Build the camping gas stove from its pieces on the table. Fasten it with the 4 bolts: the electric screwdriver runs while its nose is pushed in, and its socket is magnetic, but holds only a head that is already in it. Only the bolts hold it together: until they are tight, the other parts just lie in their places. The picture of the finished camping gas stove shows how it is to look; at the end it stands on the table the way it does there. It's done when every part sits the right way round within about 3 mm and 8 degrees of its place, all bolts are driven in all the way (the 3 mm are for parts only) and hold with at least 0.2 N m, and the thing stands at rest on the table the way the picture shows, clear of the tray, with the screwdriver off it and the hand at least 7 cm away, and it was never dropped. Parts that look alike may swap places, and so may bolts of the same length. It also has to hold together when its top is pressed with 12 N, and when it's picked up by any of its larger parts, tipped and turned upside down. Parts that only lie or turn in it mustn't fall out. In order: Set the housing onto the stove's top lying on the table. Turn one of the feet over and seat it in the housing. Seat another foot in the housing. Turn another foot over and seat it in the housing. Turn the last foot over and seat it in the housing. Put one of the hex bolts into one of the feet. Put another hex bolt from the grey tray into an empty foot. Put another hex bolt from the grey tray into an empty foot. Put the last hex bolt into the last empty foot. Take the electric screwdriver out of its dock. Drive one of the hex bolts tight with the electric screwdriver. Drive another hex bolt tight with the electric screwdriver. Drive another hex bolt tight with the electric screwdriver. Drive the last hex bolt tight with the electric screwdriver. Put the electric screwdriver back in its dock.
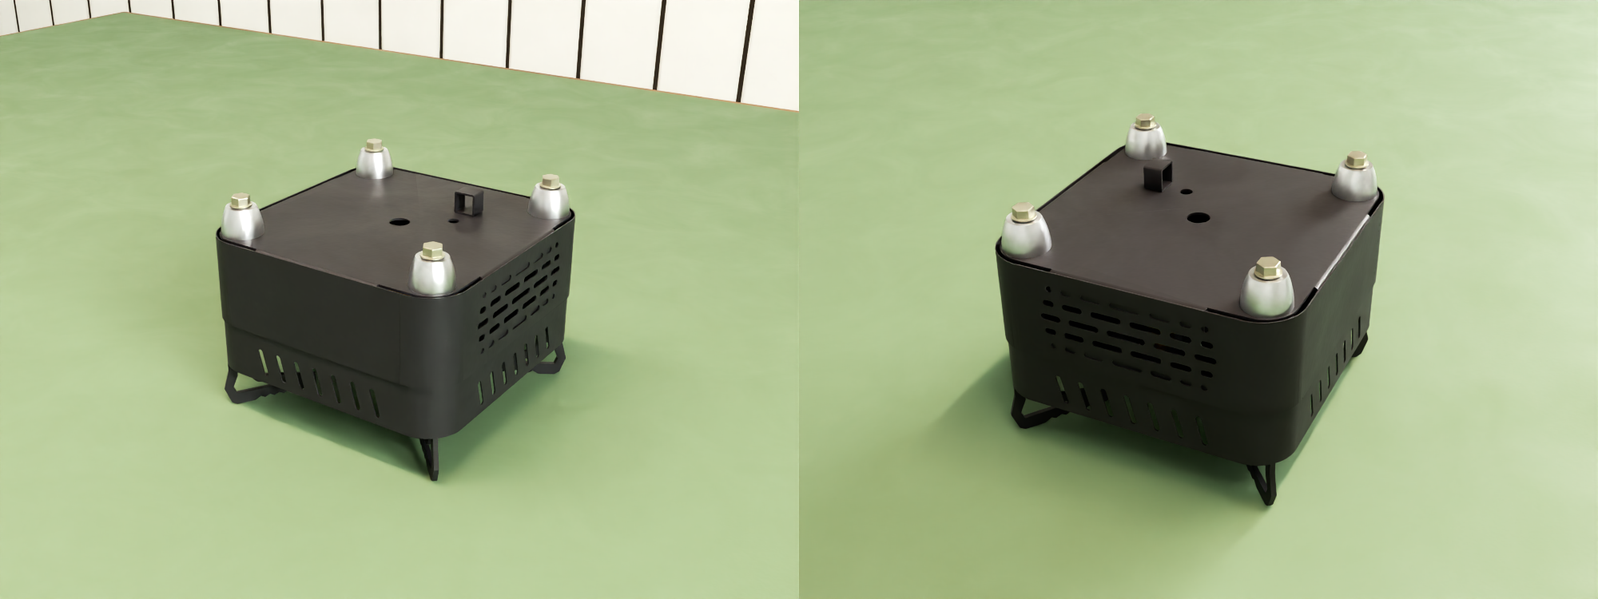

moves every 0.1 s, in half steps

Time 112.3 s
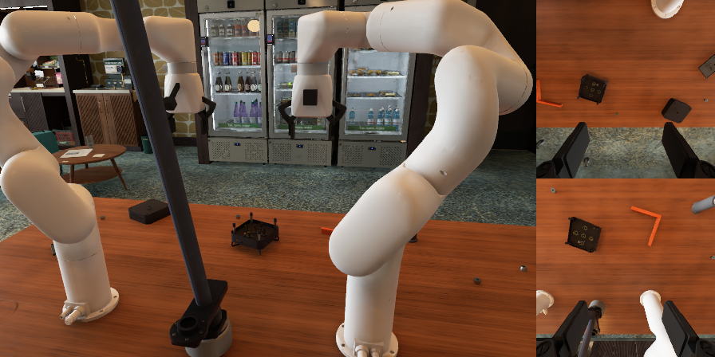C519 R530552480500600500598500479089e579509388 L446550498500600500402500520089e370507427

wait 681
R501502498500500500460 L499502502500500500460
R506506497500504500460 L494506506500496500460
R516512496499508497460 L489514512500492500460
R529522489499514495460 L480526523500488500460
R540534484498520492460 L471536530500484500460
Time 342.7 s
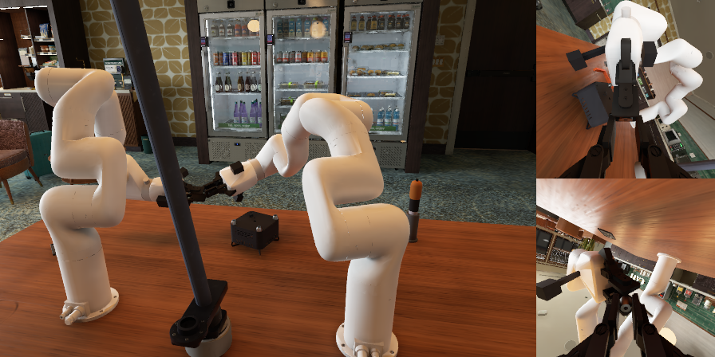C519 R451604524412526461547536419016e537536461 L445606522598503481494410456026e391516476

R503498502 L496500500
R510496503 L489502498
R517496507502500497500 L476504498501500503500
R521498508504500493500 L467506497500504507489
R525498505509498489500 L455506497500506512500
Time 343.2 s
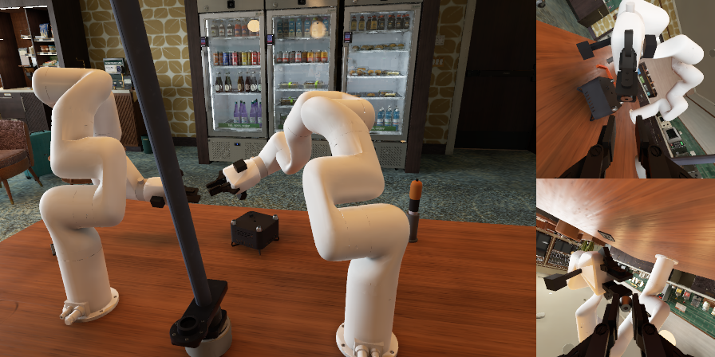C519 R455603526413530461548536420016e538535461 L440607521598506479497410456026e389516476

R530500504512498484500 L448508493498510515500
R530502501515498479500e489472475 L437512493499512522500
R529506498516498472500 L438516492499516530500
R525508496520496470500 L434516494500518532500
R529508498521496468500 L435516492499520534500
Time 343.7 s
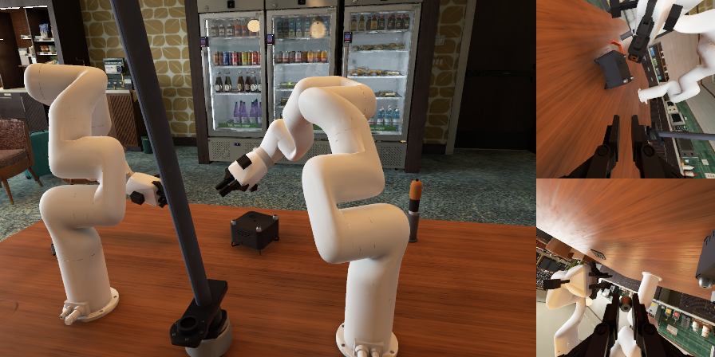C519 R463605526423554466558536427016e537528454 L423610519590528467512411457015e388514473

R527508497518496469500 L437518493498520536500
R527506497518496469500 L437518493499518537500
R527508497518494469500 L437516493500518535500
R525508496518494469500 L434514494500518535500
R526506499518494469500 L436514491499518534500
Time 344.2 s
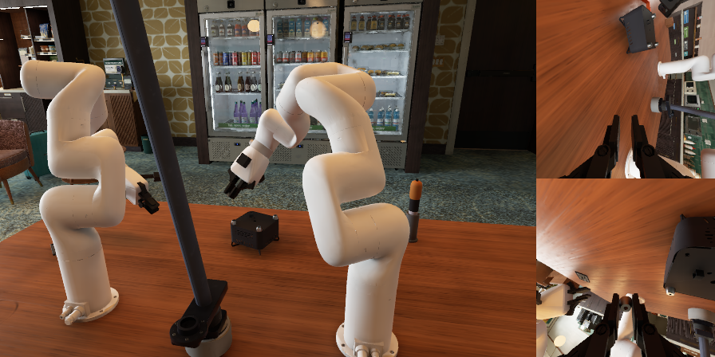C519 R471607525443578475570530435016e534521446 L405615517570554454533418454015e388512470

R527506497518494469500 L433514491500516535500
R527506497518494469500 L435516492502516536500
R527508497516494468500 L434516494501516538500
R527506497516494468500 L432514493501516538500
R527506497516494468500 L434514494504516537500
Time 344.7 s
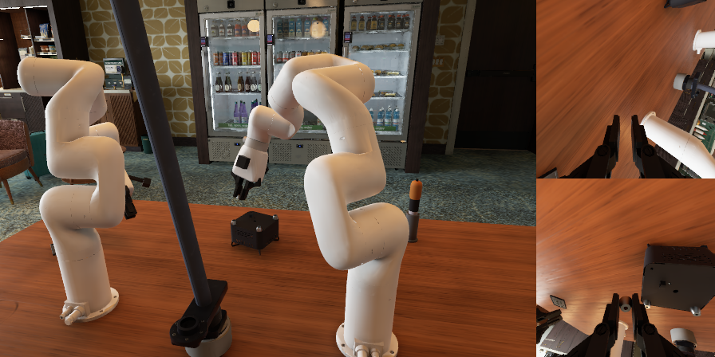C519 R478609525469594487581518444016e532517439 L387619515542573447551432447015e389511467

R527506497516494468500 L434514494504516537500
R527510497515492467500 L435516492502516536500
R524512495513492470500 L434516494504514537500
R520514498511494474500 L432516493504514537500
R516522500509498480500 L436514495505516535500
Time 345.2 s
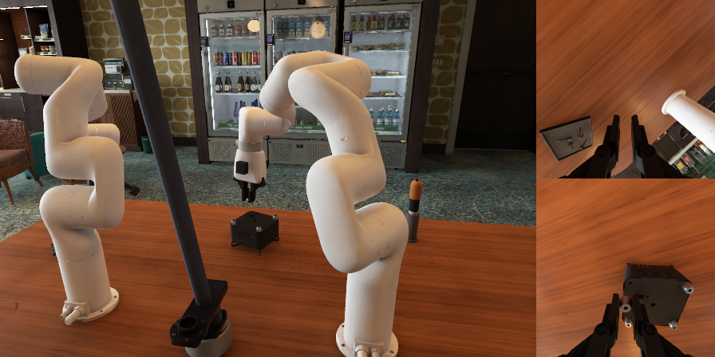C519 R485611525495600498586503450016e529515434 L369623513509584446563453438015e390509464

R511530497506498485500 L434514494507516536500
R506532497 L431514495508514537500
R503526499 L432514493507514536500
R501522498 L435514492507514536500
R499516497 L434512494508514537500
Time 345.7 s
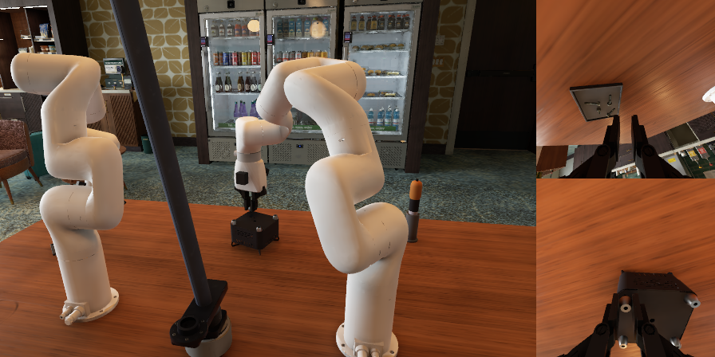C519 R486619524500600500587500451016e527516435 L350626511475584452566479428015e390508461

R499506502 L440514495508514535500
R502504501501500498500 L443516495507514532500
L453522493507512527500
L463528497506510522500
L478530499504506514500
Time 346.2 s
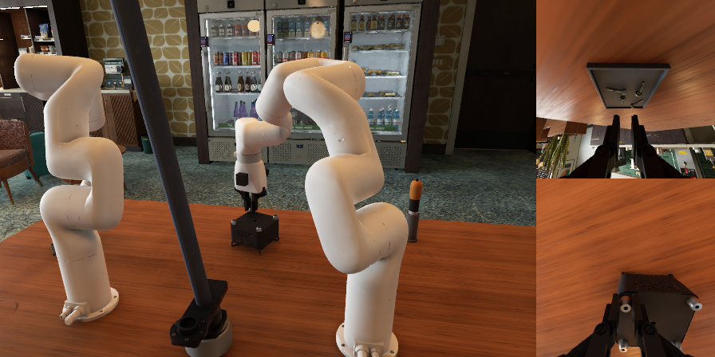C519 R486619524501600500587499451016e527516435 L337632510451577460562499421015e390509463

L488526497502504508500e513510521
L496520500
L500516500
L498508499
hold
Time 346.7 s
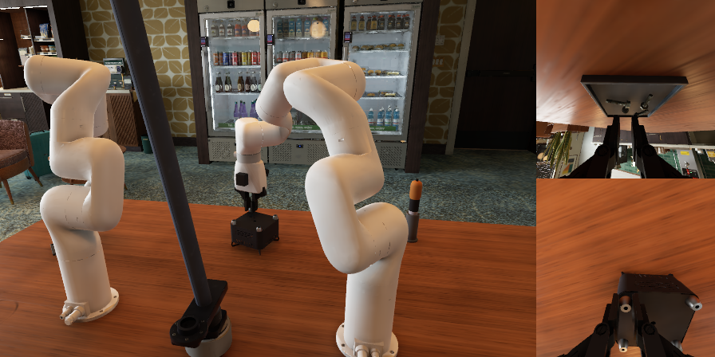C519 R486619524501600500587499451016e527516435 L336636510448576461560501420015e392511467

hold
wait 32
R500502500
R500504500
R500508500
R500508500
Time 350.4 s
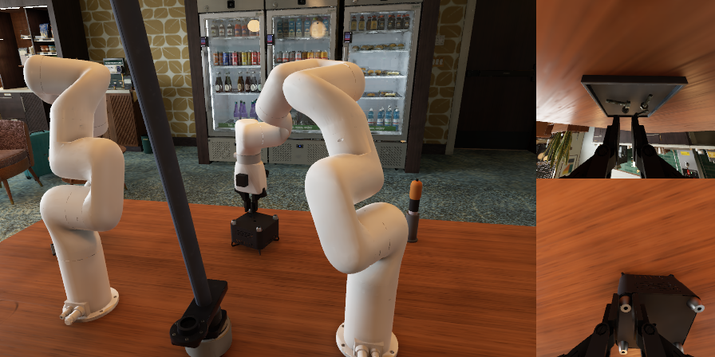C519 R486620524501600500587499451016e527517435 L336636510448576461560501420015e392510467

Re492502498
R500502500500500500515
R500502500500500500510
hold
hold
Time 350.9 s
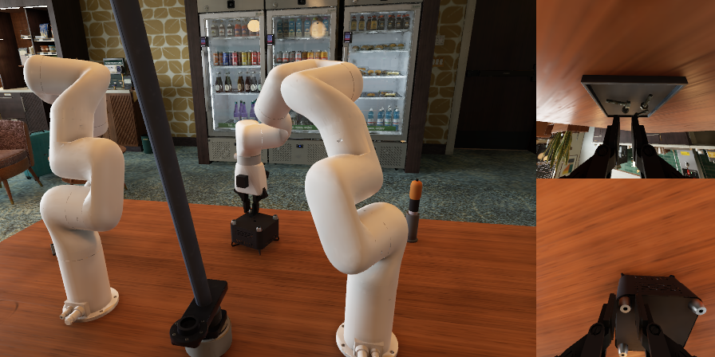C519 R486621524501600500587499450027e526517435 L336636510448576461560501420015e392510467

hold
hold
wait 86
L500504500
L500510500
L500512500500498500500
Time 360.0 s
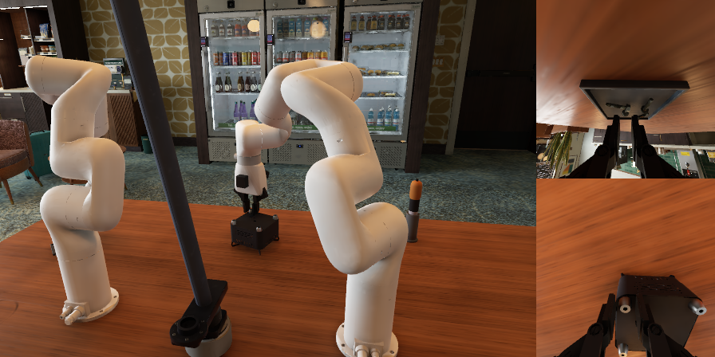C519 R486621524501600500587499450026e526517435 L336638510448576461561501420015e393511468

L502510501
L502510501
L500510500
hold
L500500500
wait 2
